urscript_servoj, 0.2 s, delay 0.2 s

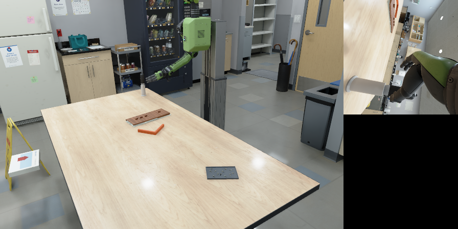R joints -38 32 106 18 -44, 373 -286 142, 89 -31 -32, 38 90 19, 83, tips 15 -2 124, 21 96 126, 4 96 125, -12 97 122. Torso joints 801. Base. Camera 938 1905 778, -30 -87 -40, -94 35 -4
servoj([-0.6665, 0.5631, 1.8456, 0.3155, -0.7747])
rq_move(34)
set_thumb([0.015, -0.002, 0.124])
set_index([0.021, 0.096, 0.126])
set_middle([0.004, 0.096, 0.125])
set_ring([-0.012, 0.097, 0.122])
set_torso([0.801])
set_base([0.000, 0.000, 0.0000])

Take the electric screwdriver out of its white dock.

servoj([-0.6634, 0.5703, 1.7237, 0.4919, -1.0421])
rq_move(33)
set_thumb([0.015, -0.003, 0.124])
set_index([0.021, 0.097, 0.126])
set_base([0.000, 0.000, 0.0001])
